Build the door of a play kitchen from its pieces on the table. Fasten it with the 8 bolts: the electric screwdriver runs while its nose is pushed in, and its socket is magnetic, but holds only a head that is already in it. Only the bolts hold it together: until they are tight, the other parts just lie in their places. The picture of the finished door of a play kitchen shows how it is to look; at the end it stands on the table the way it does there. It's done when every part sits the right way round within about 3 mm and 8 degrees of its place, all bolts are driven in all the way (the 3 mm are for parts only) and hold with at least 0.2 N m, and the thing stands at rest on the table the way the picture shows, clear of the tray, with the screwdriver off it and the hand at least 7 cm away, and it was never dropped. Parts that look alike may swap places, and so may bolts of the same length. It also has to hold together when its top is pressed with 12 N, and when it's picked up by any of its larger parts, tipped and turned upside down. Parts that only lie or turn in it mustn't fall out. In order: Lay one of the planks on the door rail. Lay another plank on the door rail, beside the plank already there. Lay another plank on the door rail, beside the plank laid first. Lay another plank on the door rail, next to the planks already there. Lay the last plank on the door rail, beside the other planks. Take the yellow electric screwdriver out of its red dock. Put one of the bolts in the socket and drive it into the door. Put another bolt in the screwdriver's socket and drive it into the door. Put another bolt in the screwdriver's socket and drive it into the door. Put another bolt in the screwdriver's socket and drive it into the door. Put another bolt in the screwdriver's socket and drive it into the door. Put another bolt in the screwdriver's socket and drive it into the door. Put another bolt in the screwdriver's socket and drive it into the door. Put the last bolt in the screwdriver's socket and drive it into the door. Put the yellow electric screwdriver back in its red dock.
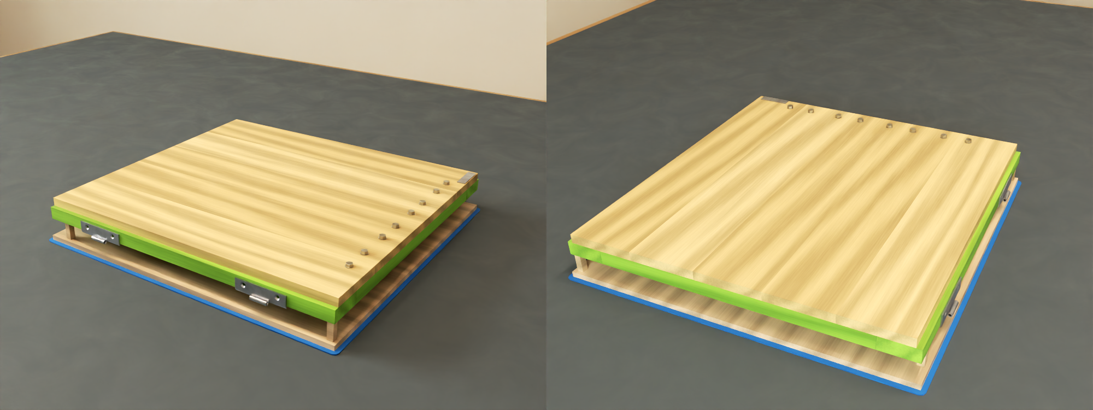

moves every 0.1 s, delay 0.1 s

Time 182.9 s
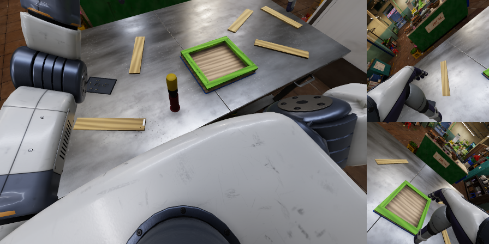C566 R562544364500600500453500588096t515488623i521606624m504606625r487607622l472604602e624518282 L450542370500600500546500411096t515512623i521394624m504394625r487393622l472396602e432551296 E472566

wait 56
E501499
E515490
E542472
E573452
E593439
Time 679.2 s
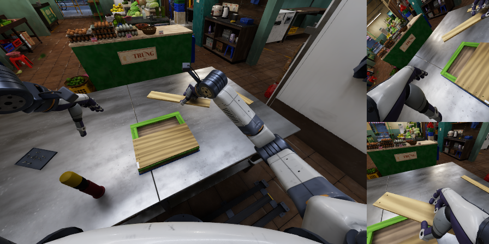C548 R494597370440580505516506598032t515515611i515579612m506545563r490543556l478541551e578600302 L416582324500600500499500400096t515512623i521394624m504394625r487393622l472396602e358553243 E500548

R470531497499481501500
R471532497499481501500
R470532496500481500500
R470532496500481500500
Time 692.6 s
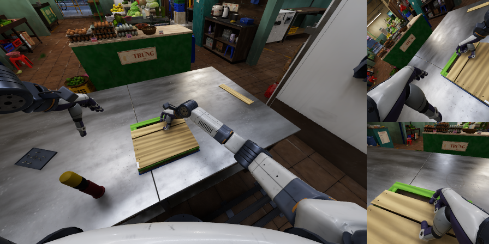C548 R468637365452583471460509591032t516515611i516579611m506545563r490543556l478541551e562606301 L416582324500600500499500400096t515512623i521394624m504394625r487393622l472396602e358553243 E500548

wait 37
R500500499
R500499499
R500499498
hold
R500500499t500507499i501493499
Rt500501500i500499500
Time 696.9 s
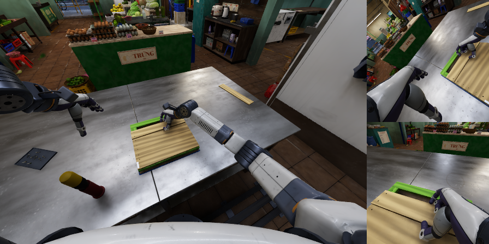C548 R468637364452583471460509591032t515515611i515579612m506545563r490543556l478541551e562606301 L416582324500600500499500400096t515512623i521394624m504394625r487393622l472396602e358553243 E500548

Rt500499502i500502503
hold
R500500500499500499500t500498502i500501502
R500501500497501496500t500499501
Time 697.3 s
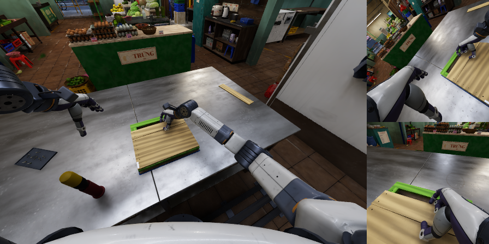C548 R468637364452583471460509591034t515514612i515581614m506545563r490543556l478541551e562606301 L416582324500600500499500400096t515512623i521394624m504394625r487393622l472396602e358553243 E500548

R500501499496501495500m500500502r500499501l500499501
R501501499
R501501498t500499500i500501500r500499502l500500501
R501500498m500499502r500500502l500500502
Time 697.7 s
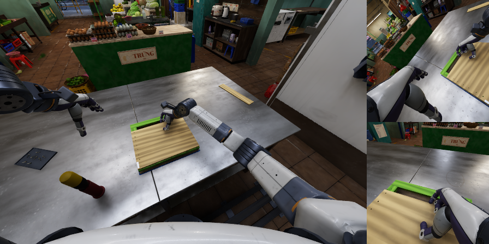C548 R468638364456584468461514591034t515513613i515581614m506545565r490542557l478541552e561605302 L417582324500600500499500400096t515512623i521394624m504394625r487393622l472396602e358553243 E500548

R501499498r500500502
R501500498i500499500
hold
hold
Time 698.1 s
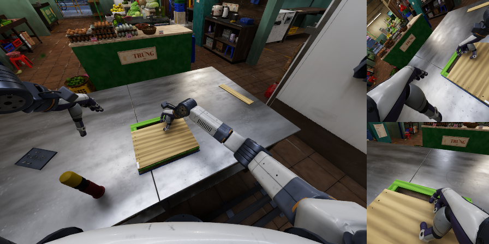C548 R468637363456584468461514591036t516512613i515583614m506544566r490542559l478541554e562605302 L417582324500600500499500400096t515512623i521394624m504394625r487393622l472396602e358553243 E500548

R500500500i500497500
R499500502
R499499503
R499498503i500497499
R500496501502500500500
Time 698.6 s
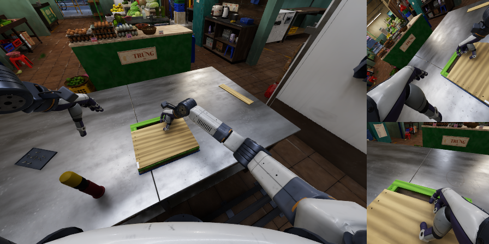C548 R468637364456584468461514591035t516512613i515581614m506544566r490542559l478541554e561605303 L417582324500600500499500400096t515512623i521394624m504394625r487393622l472396602e358553243 E500548

R500494499505500502500i500500499
R499494498507500503500t501507494i501494494m500500508r500498507l501498506
R495496497506500503500t501511493i501491494
R492498496504500502500i501492496
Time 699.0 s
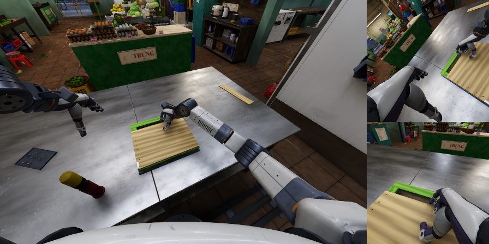C548 R467635364454585474461507592028t516517610i516576610m506543571r490541563l479539557e563606301 L416582324500600500499500400096t515512623i521394624m504394625r487393622l472396602e358553243 E500548

R490500496503500501500i501494499
R491502496503500501500t500501500
R494503497
R498503499t501501500
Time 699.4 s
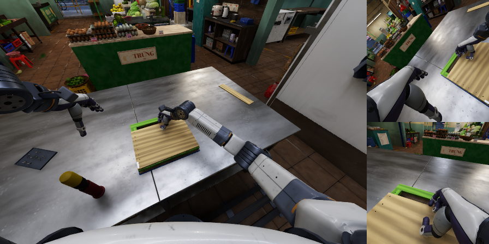C548 R464635362452585477461502592018t516523606i517568608m506544574r490540566l479539560e562608300 L417582324500600500499500400096t515512623i521394624m504394625r487393622l472396602e358553243 E500548

Rt500500499i500499500
Rt501503499i501495499m500500499r500500499l500501499
Rt500507498i501492497m500500497r500500497l500500497
Rt500508498i501492497l501500497
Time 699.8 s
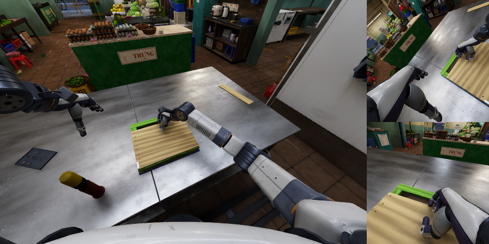C548 R464636362452585478461502592014t517525606i518565607m506544574r490540565l479539559e561608300 L416582324500600500499500400096t515512623i521394624m504394625r487393622l472396602e358553243 E500548

Rt500500501i499504501m500500501r500500502l500500501
Rr500500502l500500502
Rr500500502
Rl500500501
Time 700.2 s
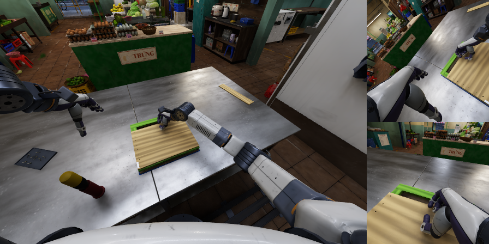C548 R464636362452585478461502592013t517527606i517566607m506543574r490540565l479539559e561608300 L416582324500600500499500400096t515512623i521394624m504394625r487393622l472396602e358553243 E500548

R500503500
R500506500
R500508499
R500507500
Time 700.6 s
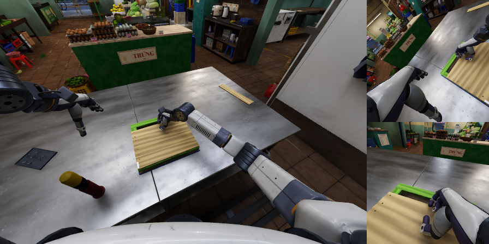C548 R464638362452585478461502592014t517527606i517567608m506544574r490540566l479539560e561609299 L416582324500600500499500400096t515512623i521394624m504394625r487393622l472396602e358553243 E500548

R500505500
R500504500
R500505500
hold
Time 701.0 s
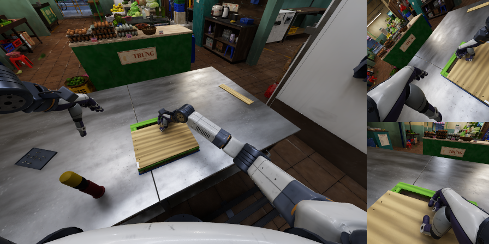C548 R463639362452585478461501592014t517526606i517567607m506544574r490540566l479539560e561609299 L416582324500600500499500400096t515512623i521394624m504394625r487393622l472396602e358553244 E500548

Ri500501501r500500501
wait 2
Rr499500500
hold
Ri499502501
Ri499502502e491510492
Rt499499501
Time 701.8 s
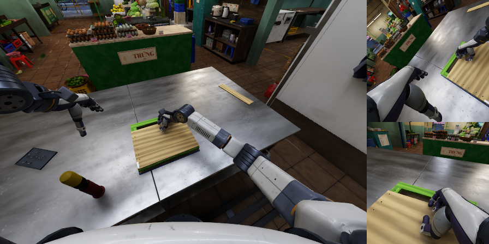C548 R463639363452585478460501592014t518526606i517567607m506544574r489540566l479539560e560610298 L416582324500600500499500400096t515512623i521394624m504394625r487393622l472396602e358553244 E500548

Rr501500500
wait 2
R500504500
R500502500i499503501
R500499500
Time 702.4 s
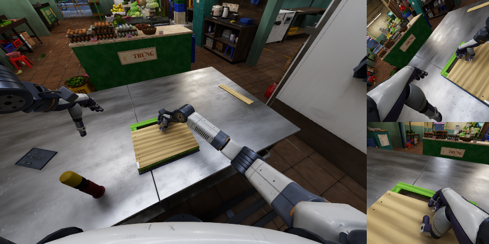C548 R464639363452585478461501592014t517526607i517567608m506544574r490540566l479539560e559611297 L416582324500600500499500400096t515512623i521394624m504394625r487393622l472396602e358553244 E500548

R500495500t499500500
R500488500t498489501i498515501
R500481500t498489504i498513504
R500476500t499489503i499509503
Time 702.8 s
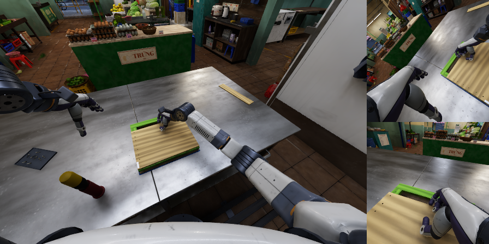C548 R464634362452585478461502592029t515518609i515580610m506544574r490540566l479539560e559610298 L416582324500600500499500400096t515512623i521394624m504394625r487393622l472396602e358553243 E500548

R500473500
R500479500t500497501
R500489500
hold
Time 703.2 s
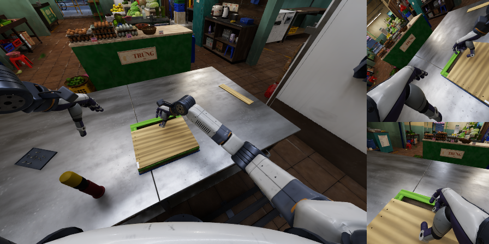C548 R464626362452585478461502592035t515513611i515582612m506544574r490540566l479539560e559608300 L417582324500600500499500400096t515512623i521394624m504394625r487393622l472396602e358553243 E500548

hold
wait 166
R505500500500501500500
R518500500500506500500
R534500501500511500500
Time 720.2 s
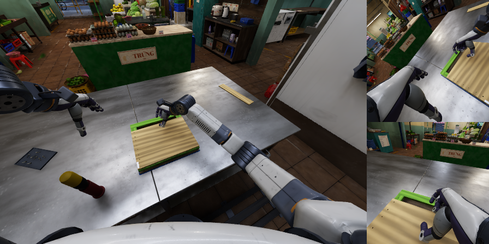C548 R465626362452585478462502592035t515512611i515582612m506544574r490540566l479539560e562608299 L417582324500600500499500400096t515512623i521394624m504394625r487393622l472396602e358553243 E500548

R547500502500514500500
R553499503500516500500
R553500503500517500500
R552500504500517500500
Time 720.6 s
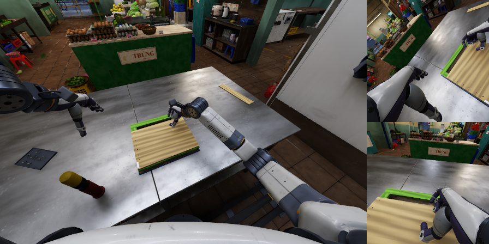C548 R484626364448585489482501598035t515512611i515582612m506544574r490540566l479539560e576613292 L416582324500600500499500400096t515512623i521394624m504394625r487393622l472396602e358553243 E500548

R554499503500517500500e533503482
R555498503500517500500
R556499502500517500500
R555499502500517500500
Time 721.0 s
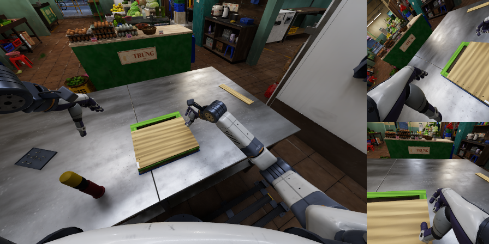C548 R504625365447585501504501600035t515512611i515582612m506544574r490540566l479539560e586614286 L417582324500600500499500400096t515512623i521394624m504394625r487393622l472396602e358553243 E500548

R552499502500517500500
R551500502500517499500
R552500503500517499500e523496483
R554499503500517500500
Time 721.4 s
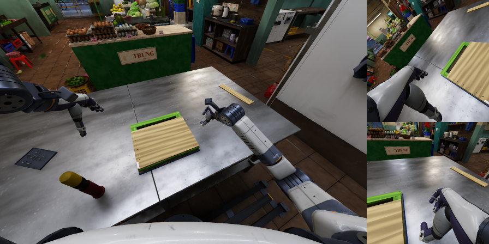C548 R527625367449585515529501596035t515512611i515582612m506544574r490540566l479539560e596615277 L416582324500600500499500400096t515512623i521394624m504394625r487393622l472396602e358553243 E500548

R554499503500517500500
R552499502500517500500
R552498502500517500500
R553498502500517500500
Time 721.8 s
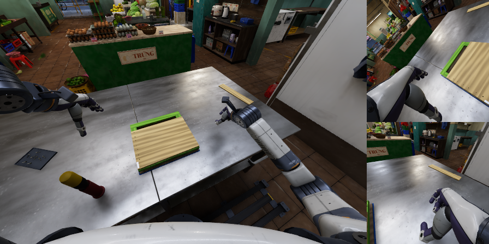C548 R552624369455585528554501584035t515512611i515582612m506544574r490540566l479539560e606613269 L416582324500600500499500400096t515512623i521394624m504394625r487393622l472396602e358553243 E500548

R553498502500517499500e515493488
R552499503500517499500
R554499503500517500500
R555499503500517500500
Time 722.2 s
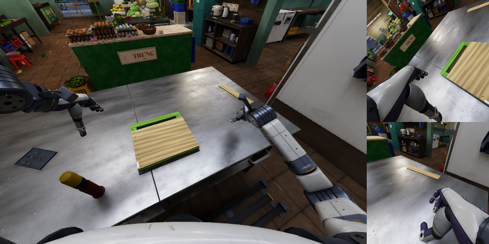C548 R575624370463585538573501568035t515512611i515582612m506544574r490540566l479539560e612610264 L416582324500600500499500400096t515512623i521394624m504394625r487393622l472396602e358553243 E500548

R556498503500518500500e510493493
R552498503500517499500
R542499503500514499500
R530500503500510500500
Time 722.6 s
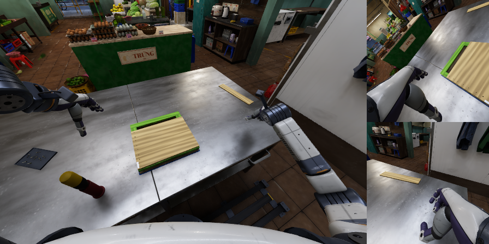C548 R598623372474585546587501549035t515512611i515582612m506544574r490540566l479539560e615608262 L416582324500600500499500400096t515512623i521394624m504394625r487393622l472396602e358553243 E500548

R515500502500505500500
hold
hold
hold
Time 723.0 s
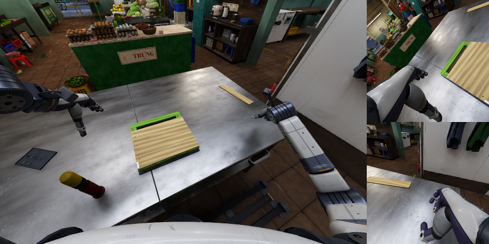C548 R604623373477585548590501543035t515512611i515582612m506544574r490540566l479539560e615608262 L416582324500600500499500400096t515512623i521394624m504394625r487393622l472396602e358553243 E500548

R500500500
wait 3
B502497505
B506489517
B510477533
B514466548
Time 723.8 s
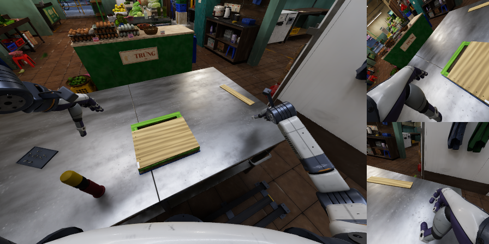C548 R604623373477585548590501543035t515512611i515582612m506544574r490540566l479539560e616608262 L417582324500600500499500400096t515512623i521394624m504394625r487393622l472396602e359553244 E500548

B517458559
B518452567
B516448571
B513448570
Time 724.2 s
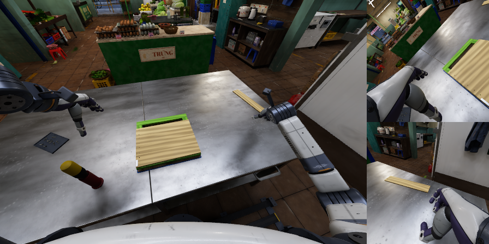C548 R604623373477585548590501543035t515512611i515582612m506544574r490540566l479539560e617608266 L417582324500600500499500400096t515512623i521394624m504394625r487393622l472396602e360553240 E500548

B509453564
B506460554
B503470541
B501481526
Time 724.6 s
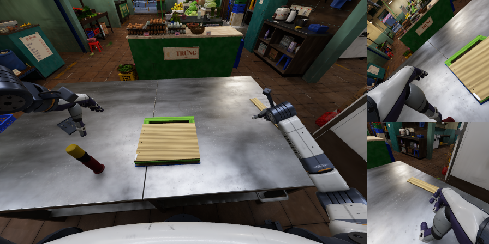C548 R603623373476585548590501543035t515512611i515582612m506544574r490540566l479539560e614608262 L416582324499600500499500400096t515512623i521394624m504394625r487393622l472396602e357553243 E500548

B500493511
hold
hold
hold
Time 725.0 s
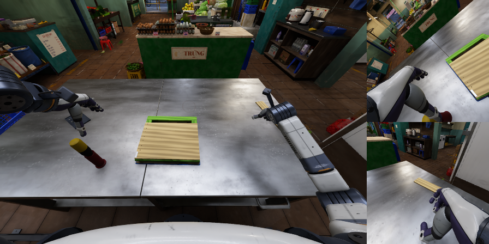C548 R603623373476585548590501543035t515512611i515582612m506544574r490540566l479539560e615608262 L416582324499600500499500400096t515512623i521394624m504394625r487393622l472396602e358553243 E500548

hold
hold
hold
hold
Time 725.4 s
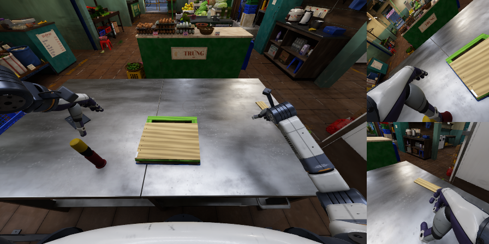C548 R604623373476585548590501543035t515512611i515582612m506544574r490540566l479539560e615608262 L416582324500600500499500400096t515512623i521394624m504394625r487393622l472396602e358553243 E500548

hold
hold
hold
hold
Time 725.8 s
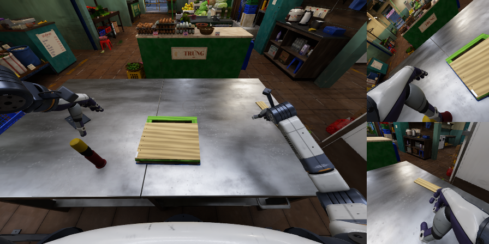C548 R604623373477585548590501543035t515512611i515582612m506544574r490540566l479539560e615608262 L416582324500600500499500400096t515512623i521394624m504394625r487393622l472396602e358553243 E500548

hold
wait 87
R504502502500501500500
R515509506500503500500
R527516511500505500500
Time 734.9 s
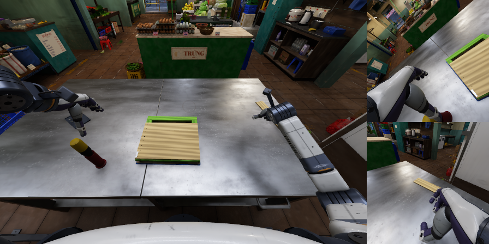C548 R606625374477585548591501541035t515512611i515582612m506544574r490540566l479539560e615608262 L417582324500600500499500400096t515512623i521394624m504394625r487393622l472396602e358553243 E500548

R536521514500506500500
R542522516500507500500
R545519516500508500500
R546515516500508499500e498494514
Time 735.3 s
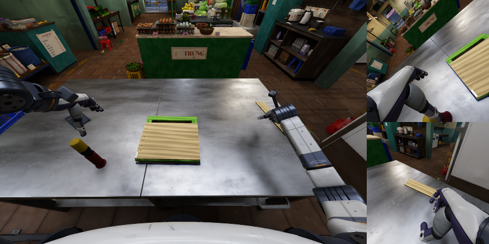C548 R623633380482585550595501532035t515512611i515582612m506544574r490540566l479539560e613608266 L416582324500600500499500400096t515512623i521394624m504394625r487393622l472396602e358553243 E500548

R547510517501508499500
R546506517501508499500
R544505517500508500500
R536507514500507500500
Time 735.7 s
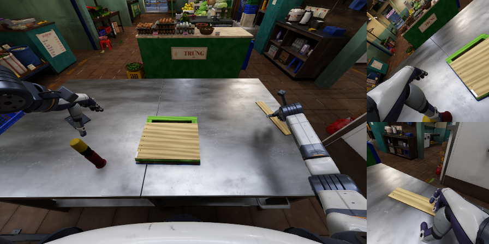C548 R642637387487585552598501522035t515512611i515582612m506544574r490540566l479539560e612604274 L416582324500600500499500400096t515512623i521394624m504394625r487393622l472396602e358553243 E500548

R522514508500505499500
R510516502
R502510500
hold
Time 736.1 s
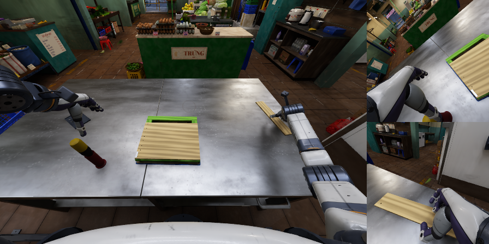C548 R649642389490585552598501518035t515512611i515582612m506544574r490540566l479539560e609603278 L416582324500600500499500400096t515512623i521394624m504394625r487393622l472396602e358553243 E500548

hold
hold
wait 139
R501502500
R501504500
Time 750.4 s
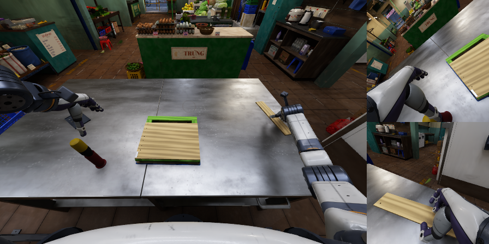C548 R649642389491585552598500517035t515512611i515582612m506544574r490540566l479539560e609603278 L416582324500600500499500400096t515512623i521394624m504394625r487393622l472396602e358553243 E500548

R501505500
R501505501
R501505501
R500505500
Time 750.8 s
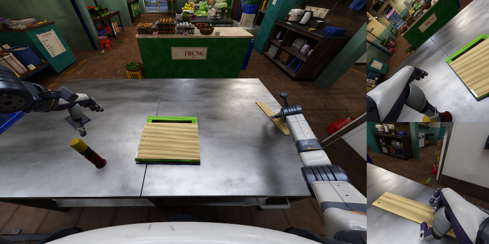C548 R649644389490585552598500517035t515512611i515582612m506544574r490540566l479539560e609603278 L416582324500600500499500400096t515512623i521394624m504394625r487393622l472396602e358553243 E500548

R500506499500501500500
R500506500
R500505501
R500504501
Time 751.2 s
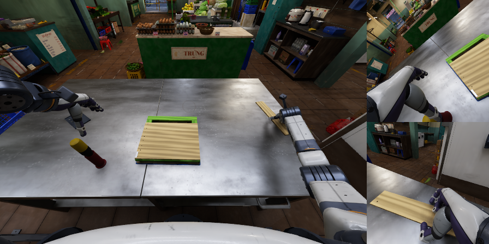C548 R649646389491585552599500517035t515512611i515582612m506544574r490540566l479539560e608604279 L416582324500600500499500400096t515512623i521394624m504394625r487393622l472396602e358553243 E500548

R501505500
R501506500
R500506500
R500500500
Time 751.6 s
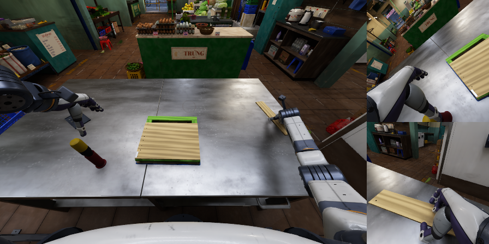C548 R649648390491585553599500517036t516512611i515582612m506544574r490540566l479539560e608604279 L417582324500600500499500400096t515512623i521394624m504394625r487393622l472396602e358553244 E500548

hold
hold
hold
Rt500501500
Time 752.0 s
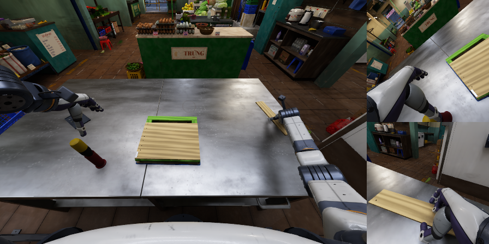C548 R649648390491585552599500517036t515512611i515582612m506544574r490540566l479539560e608604279 L417582324500600500499500400096t515512623i521394624m504394625r487393622l472396602e358553243 E500548

hold
Rt499502500
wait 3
Rt500501500i501496496
Rt500504500i500496500r500500499
Rt500509499i500492500m500500497r500500497l500500498
Rt500507499i500496501
Rt500505499i500498500m500500497r500500497l500500497
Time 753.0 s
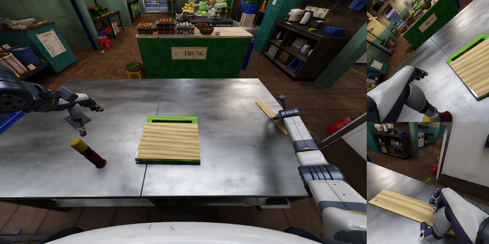C548 R649647390491585553599500517032t515514611i515578611m506544572r490540564l479539559e608604279 L417582324500600500499500400096t515512623i521394624m504394625r487393622l472396602e358553244 E500548

Rm500500498
R500502500i500498499r499501498l500501498
R501501500
hold
R501500500t499503500
Rt499504500i500497500
R500499500t500505499i501496499m500500499
R500499500t500506499i501495499m500500498r500500499l500500499
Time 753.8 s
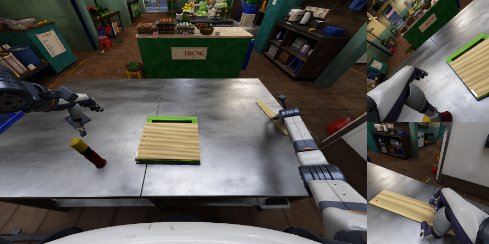C548 R649647389491585552599500516032t515514611i516578611m506544569r490541561l479540556e608604279 L416582324500600500499500400096t515512623i521394624m504394625r487393622l472396602e358553243 E500548

Rt500507498
Ri501494498m500500498r500501498l500500499
Rt500508499i501493498l500501499
R500499500t500508499i501491498m500501498r500501498l500501498
R500498500503500501500t500509498i501491497
R500496499505500501500t500510498i501490497m500501498
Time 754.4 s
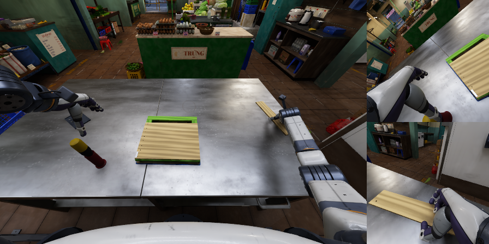C548 R649647390491585553599500517032t515514611i516578611m506544566r490542559l478541553e608604279 L416582324500600500499500400096t515512623i521394624m504394625r487393622l472396602e358553243 E500548

R500494499506500501500t500511498i501489497r500501499l501500499
R500491499505500501500m500500498r500501498
R500489500503500501500t501512498i502488496l500501499
R500488500
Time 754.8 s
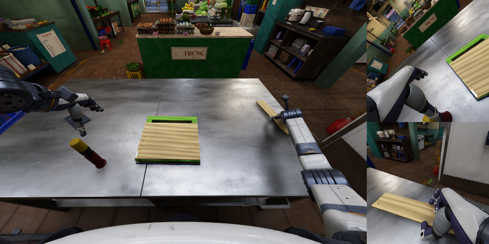C548 R649643390489580559599501516032t515515611i515578611m507545564r490543557l479541552e609605276 L416582324500600500499500400096t515512623i521394624m504394625r487393622l472396602e358553243 E500548

R500491500m500500499l500500499
hold
hold
hold
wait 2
